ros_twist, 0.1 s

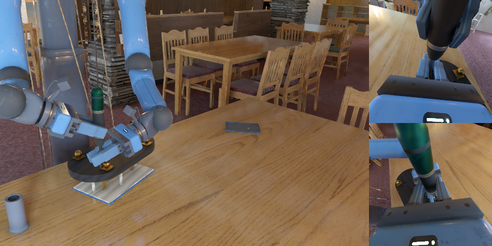R 527 -109 221, 10 88 -47, 99 -13 -5, 29. L 524 -126 140, 6 -95 -30, -100 -7 5, 14. Base. Camera 1291 -403 573, -74 55 -38, 58 81 3

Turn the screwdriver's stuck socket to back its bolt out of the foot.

right_twist: {linear: {x: -0.018, y: -0.011, z: 0.002}, angular: {x: 0.10, y: -0.15, z: 0.00}}
right_gripper: {position: 0.000}
left_twist: {linear: {x: -0.001, y: 0.000, z: -0.003}, angular: {x: -0.01, y: -0.14, z: 0.07}}
left_gripper: {position: 0.000}
cmd_vel: {linear: {x: 0.000, y: 0.000}, angular: {z: 0.00}}
